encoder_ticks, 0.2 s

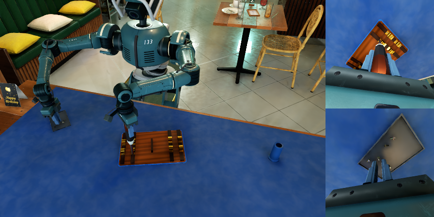R joints 89 60 -105 88 -86 73 103, 484 -355 784, -2 7 -100, -97 -24 0, 12. L joints 96 23 -92 70 -85 93 7, 561 127 920, 1 0 -100, -64 -77 0, 30. Torso joints 307. Base. Camera 1201 519 1663, -72 -26 -64, -32 95 -3
3061,2728,853,3045,1075,2880,3217,12,3143,2312,1005,2843,1078,3101,2130,30,307,0,0,2048

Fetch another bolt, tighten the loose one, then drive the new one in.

3056,2726,852,3041,1073,2873,3238,12,3143,2314,1004,2845,1079,3102,2148,0,306,0,0,2048
